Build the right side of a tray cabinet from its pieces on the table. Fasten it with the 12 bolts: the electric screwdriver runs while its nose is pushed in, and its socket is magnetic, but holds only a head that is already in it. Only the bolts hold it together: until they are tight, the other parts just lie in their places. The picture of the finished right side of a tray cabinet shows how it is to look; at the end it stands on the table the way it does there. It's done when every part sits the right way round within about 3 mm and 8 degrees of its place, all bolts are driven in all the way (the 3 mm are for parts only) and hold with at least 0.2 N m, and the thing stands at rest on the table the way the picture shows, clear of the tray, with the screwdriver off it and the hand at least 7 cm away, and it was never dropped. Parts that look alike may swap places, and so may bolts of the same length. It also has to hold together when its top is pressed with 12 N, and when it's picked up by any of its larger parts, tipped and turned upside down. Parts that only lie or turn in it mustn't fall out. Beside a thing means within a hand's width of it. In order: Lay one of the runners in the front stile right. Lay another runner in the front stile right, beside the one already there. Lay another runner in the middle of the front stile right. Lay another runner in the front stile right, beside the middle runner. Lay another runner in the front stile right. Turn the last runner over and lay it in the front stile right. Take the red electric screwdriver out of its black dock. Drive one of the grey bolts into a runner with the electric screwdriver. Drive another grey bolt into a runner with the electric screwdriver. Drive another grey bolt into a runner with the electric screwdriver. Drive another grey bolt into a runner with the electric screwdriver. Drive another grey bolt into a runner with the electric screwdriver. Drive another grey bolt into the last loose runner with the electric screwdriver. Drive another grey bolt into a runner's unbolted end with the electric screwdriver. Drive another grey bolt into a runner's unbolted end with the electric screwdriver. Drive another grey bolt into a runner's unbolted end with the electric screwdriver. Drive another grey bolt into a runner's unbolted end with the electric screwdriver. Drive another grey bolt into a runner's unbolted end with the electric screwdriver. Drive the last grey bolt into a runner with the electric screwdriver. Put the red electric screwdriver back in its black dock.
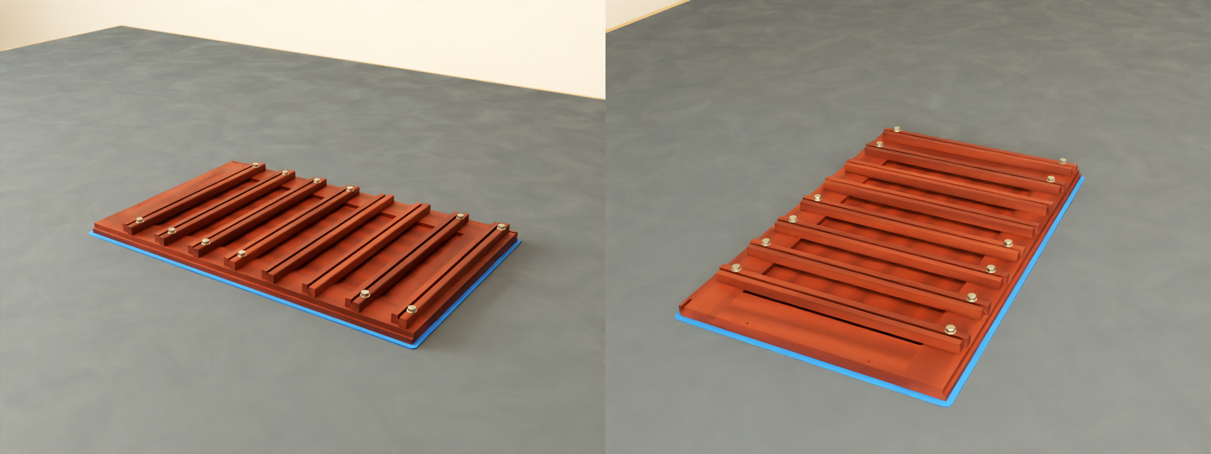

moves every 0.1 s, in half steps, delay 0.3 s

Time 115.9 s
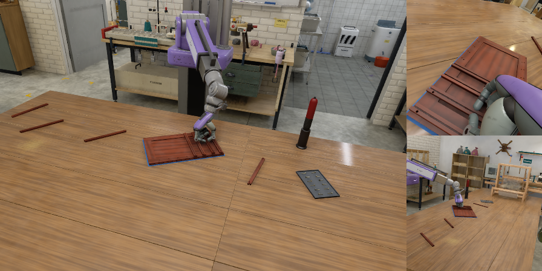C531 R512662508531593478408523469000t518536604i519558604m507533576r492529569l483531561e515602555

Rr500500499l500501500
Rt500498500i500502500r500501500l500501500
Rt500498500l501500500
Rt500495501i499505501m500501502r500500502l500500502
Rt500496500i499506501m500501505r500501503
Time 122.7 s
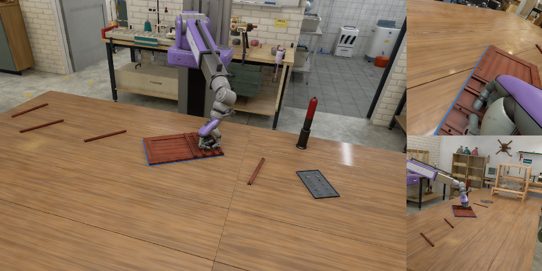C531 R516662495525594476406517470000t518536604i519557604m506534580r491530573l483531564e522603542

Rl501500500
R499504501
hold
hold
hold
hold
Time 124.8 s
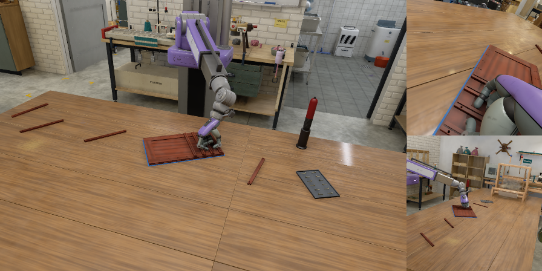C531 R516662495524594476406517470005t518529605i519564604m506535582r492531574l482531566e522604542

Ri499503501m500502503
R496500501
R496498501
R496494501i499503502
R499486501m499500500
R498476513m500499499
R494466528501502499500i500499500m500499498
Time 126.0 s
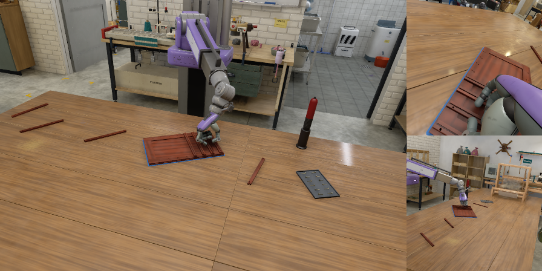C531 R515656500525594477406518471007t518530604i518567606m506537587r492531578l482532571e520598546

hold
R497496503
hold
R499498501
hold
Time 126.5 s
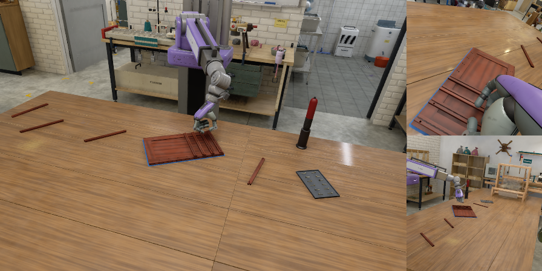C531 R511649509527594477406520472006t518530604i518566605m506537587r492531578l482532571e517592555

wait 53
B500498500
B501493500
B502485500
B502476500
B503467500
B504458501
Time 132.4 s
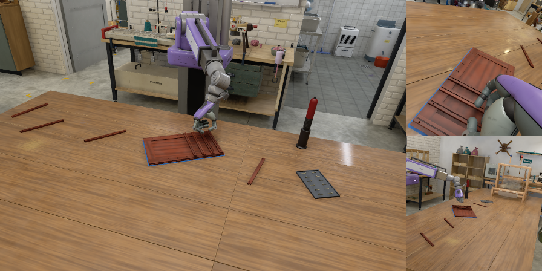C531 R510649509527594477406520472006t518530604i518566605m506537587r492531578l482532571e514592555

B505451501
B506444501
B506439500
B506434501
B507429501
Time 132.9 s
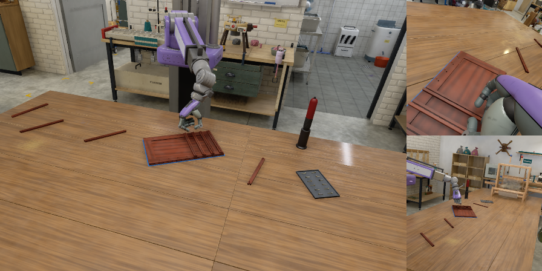C531 R490649513527594477406520472006t518530604i518566605m506537587r492531578l482532571e492592560

B508427501
B507427500
B507425501
B507426501
B507428501
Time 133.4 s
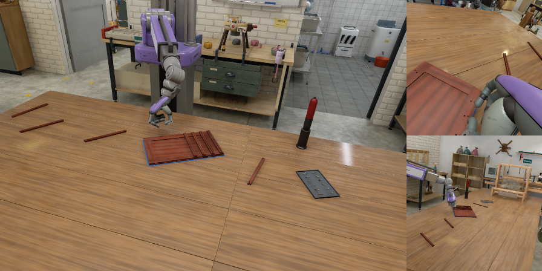C531 R456649519527594477406520471006t518530604i518566605m506537587r492531578l482532571e457592566

B507431500
B507436500
B506440501
B505446501
B504455501
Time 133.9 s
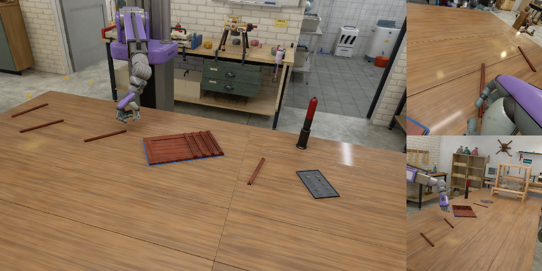C531 R420649525527594477406520471006t518530604i518566605m506537587r492531578l482532571e422592572

B504462500
B503470500
B502479500
B501488500
hold
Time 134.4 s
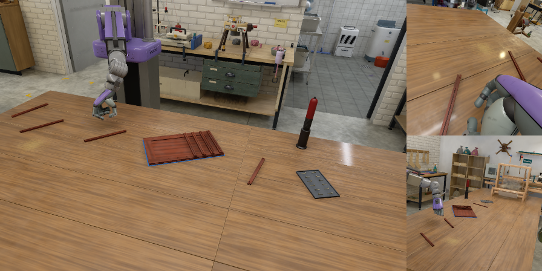C531 R396649530527594477406520471006t518530604i518566605m506537587r492531578l482532571e400592576

hold
hold
hold
hold
hold
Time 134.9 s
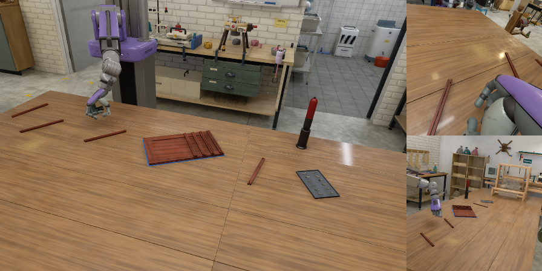C531 R392649530527594477406520471006t518530604i518566605m506537587r492531578l482532571e397592577

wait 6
R497498497500498500500
R490496490500492500500
R483492477500482500500
R477490461497472500500
R474490453497466500500
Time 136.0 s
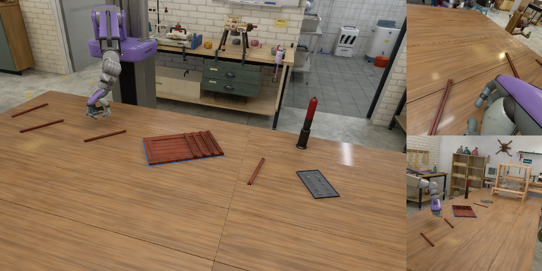C531 R392649529527594478407520469006t518530604i518566605m506537587r492531578l482532571e396592576

R473492454499462501500
R471492458499460501500
R471490461497460500500
R470490466497460500500
R468490470497462500500
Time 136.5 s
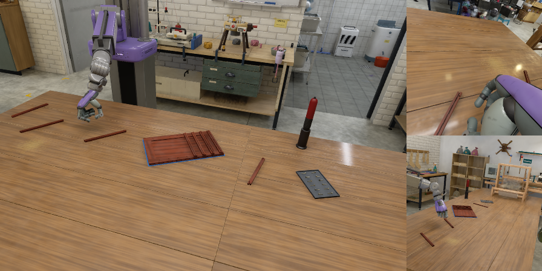C531 R386647519532594486420519444006t518530604i518566605m506537587r492531578l482532571e386591569

R465490473497460500500
R465490475496460499500
R465492481496460499500
R463494488499462499500
R462496492499460499500
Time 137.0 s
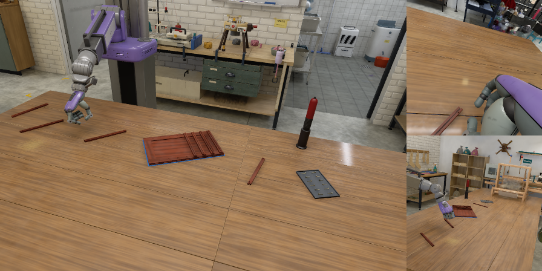C531 R378645512535594496444518419006t518530604i518566605m506537587r492531578l482532571e372589563

R462496495499460499500
R462498498497460500500
R459500501497460500500
R456504503499462499500
R453508509499462499500
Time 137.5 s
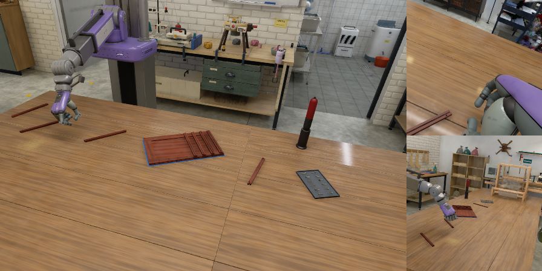C531 R370645510535593506471517406006t518530604i518566605m506537587r492531578l482532571e360589559

R450508515499460499500
R449508519499460499500
R444506520499460499500
R443508524500460500500
R441508529500460500500
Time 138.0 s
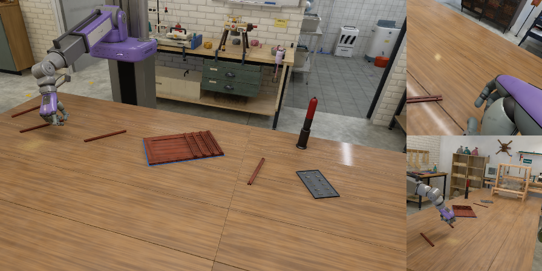C531 R358647512531593517507516402006t518530604i518566605m506537587r492531578l482532571e341592555

R443512533499460499500
R441514537500460497500
R440514541501460499500
R437514544501462499500
R431514547500462500500
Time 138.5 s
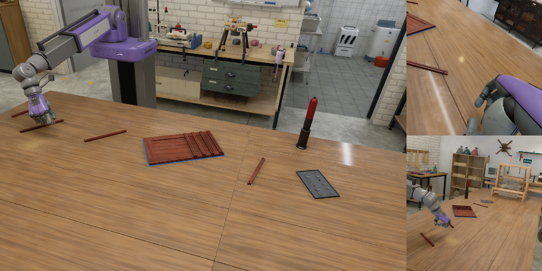C531 R343650520525593526541515410006t518530604i518566605m506537587r492531578l482532571e324595554

R437512541500468500500
R451508530501476499500
R473504518501484499500
hold
hold
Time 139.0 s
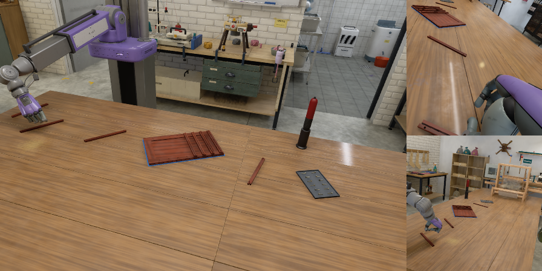C531 R328653530517593532565514425006t518530604i518566605m506537587r492531578l482532571e309598555

hold
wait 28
R497500503
R494508506
R490516507500502500500
R486530511
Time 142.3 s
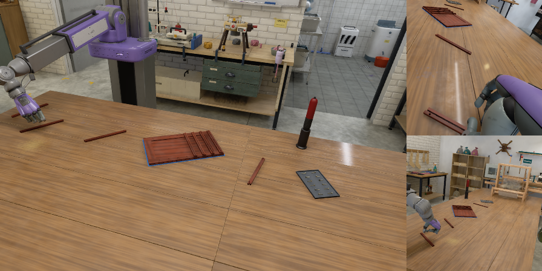C531 R327654530516593533567514427006t518530604i518566605m506537587r492531578l482532571e308599554

R481540515499502501500
R484540515
R490530510
R496518504
R497510503
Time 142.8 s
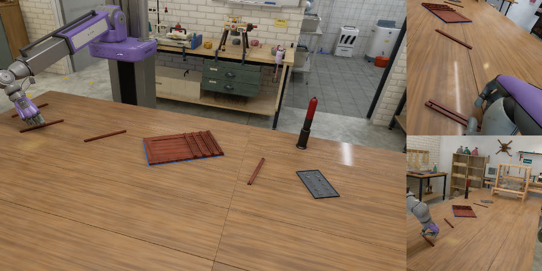C531 R324661533516593533566514426006t518530604i518566605m506537587r492531578l482532571e305605557

R499504501
hold
R499502501
hold
hold
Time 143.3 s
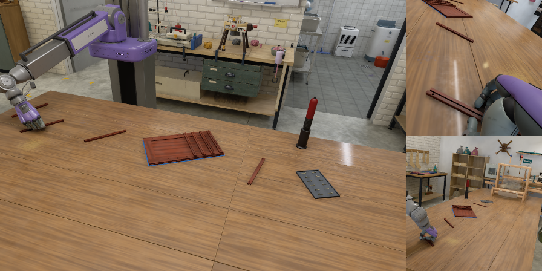C531 R323664533516593532566514426006t518530604i518565604m506537587r492531578l482532571e304608557

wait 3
Ri500501502
Ri500500501
Rt500503500i500497500
R500500503t500502500i500498500m500499499l501500499
Rt500503499i500497499m500498496r500499496l501499496
Rt500503499i500498499m500498496
Ri500498499m500498496r500499496l501499496
Rt500502500i500498500m500498496r500499496l501499496
R499500501t500499501i500501501m500501503r499501503l500501503
Rt500499501i500500501m500502505l499501505
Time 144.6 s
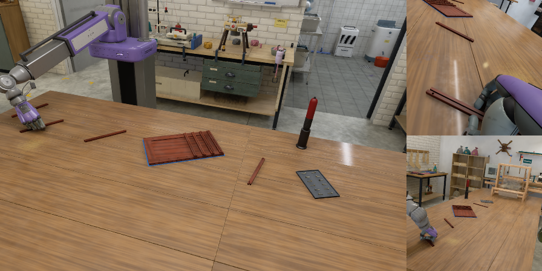C531 R323665533516593532566514426000t518534603i519561603m506535583r492530575l482532567e304608557

Rt500502501i500497500
Rt500504501i500496500r500501502l500501503
Rt500505500m500501501
Rt500501499i500499499m500501500r500500499
R501502501t500502498i500498498m500499496r500499496l501499497
Rm500498496
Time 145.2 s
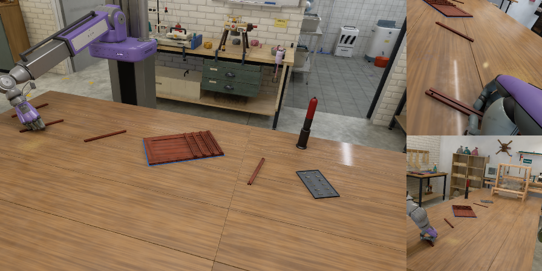C531 R323665533516593532566514426000t517536605i519559604m506536587r491532578l482532570e304608557

Rt500504498i500497498m500498496r500499496l501499496
Rt500503499m500498496r500499496l501499496
Rm500498496r500499496
Rm500499496r500499496l501500497
Rm500499496r500499496l501500497
Rr500499496
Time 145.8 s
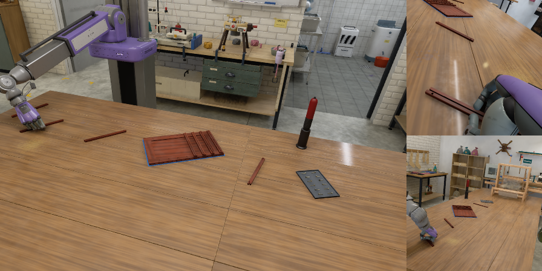C531 R323665533516593532566514426000t518536604i519559603m507534581r491530573l483531565e304608557

Rm500500497
Ri500497499r500500497
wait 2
R500498500
hold
R499492501
R499484501t500503498
R499476501
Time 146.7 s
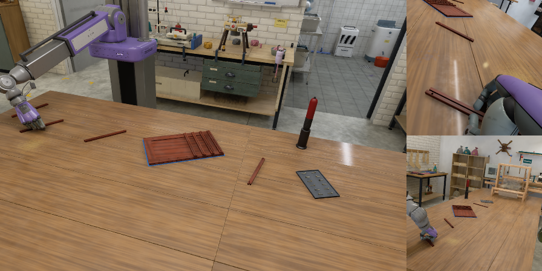C531 R323665533516593532566514426000t518536604i519559604m507533576r492529568l483531561e304608557

R501468501
R501468501
R501472501
R500482503
hold
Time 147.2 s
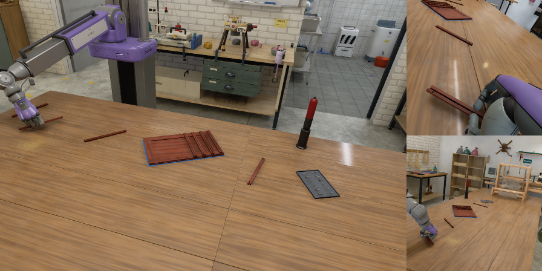C531 R323659533516593532566514426000t518536604i519558603m507533576r492529568l483531561e304603557

hold
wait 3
Rt500504498
hold
hold
hold
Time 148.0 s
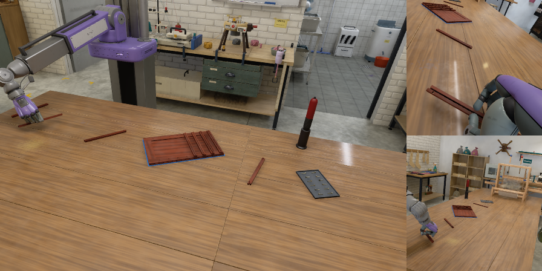C531 R323657533516593532566514426000t518536604i519558603m507533576r492529568l483531561e304601557

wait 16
Rt501504497
hold
Ri500498499
hold
hold
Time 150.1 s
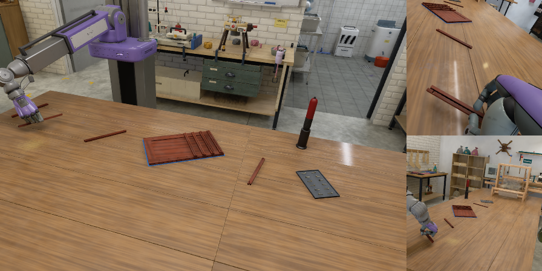C531 R323657533516593532566514426000t518537604i519558603m507533576r492529568l483531561e304601557

R500496500
R501492499
R501484499
R501476501
R500476503
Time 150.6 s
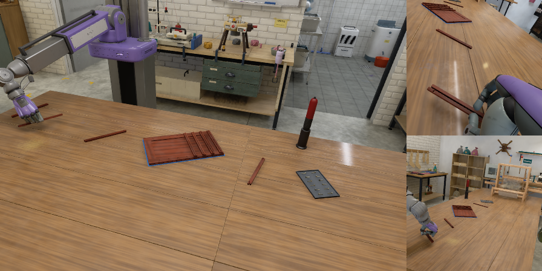C531 R323657533516593532566514426000t518537604i519558604m507533576r492529568l483531561e304601557

R499482501
R499490501
hold
hold
R499498501
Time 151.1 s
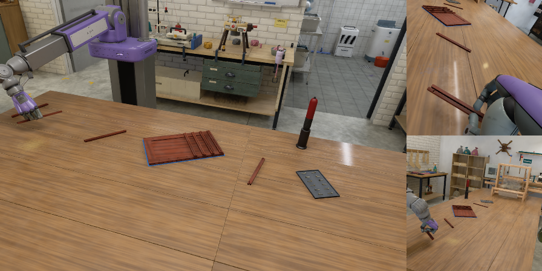C531 R323653533516593532566514426000t518537604i519558604m507533576r492529568l483531561e305597557

hold
Rt500504497
B500501500
B500507500
B500517500
B500528500
B500538500
B500546500
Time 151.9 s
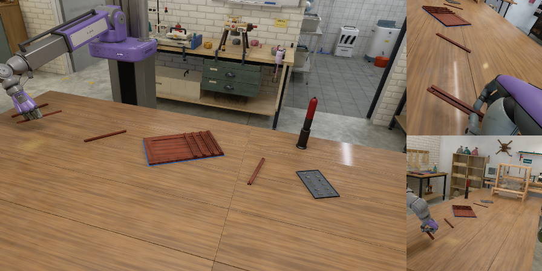C531 R324652533516593532566514426000t518537604i519559604m507533576r492529568l483531561e307597557

B500554500
B500562501
B500567501
B500570500
B500572500
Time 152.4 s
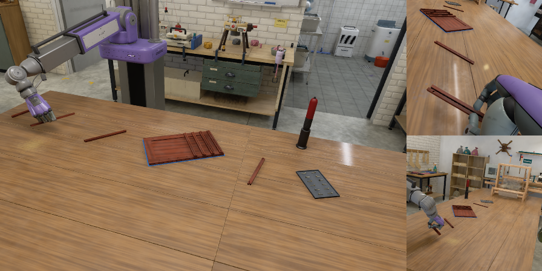C531 R343652528516593532566514426000t518537604i519559604m507533576r492529568l483531561e325597552

B500574500
B500572500
B500570500
B499565501
B499558501
